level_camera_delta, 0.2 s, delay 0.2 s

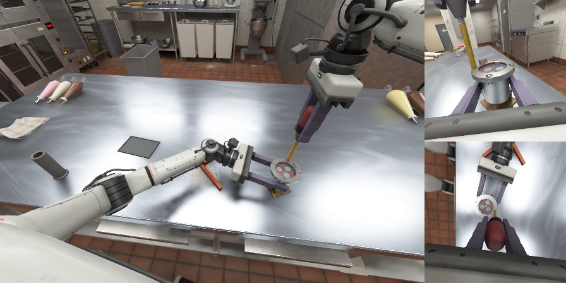R 243 290 326, 0 100 0, 14 0 99, 36. L 231 454 288, 93 18 -31, -31 0 -95, 66. Base. Head 18 45. Camera 512, 0 71 71, 100 0 0

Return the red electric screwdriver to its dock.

R501507500500500500490 L500500501500500500490 B500500500
